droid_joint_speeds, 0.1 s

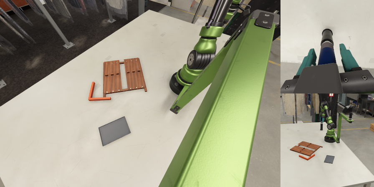R joints 55 24 -43 99 -2 76 -141, 17 -410 159, 3 2 -100, 27 -96 -1, 60. Camera 19 448 528, 28 -38 -88, -80 -59 0

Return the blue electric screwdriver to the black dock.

[0.00, 0.00, 0.00, 0.00, 0.00, 0.00, 0.00, 0.36]
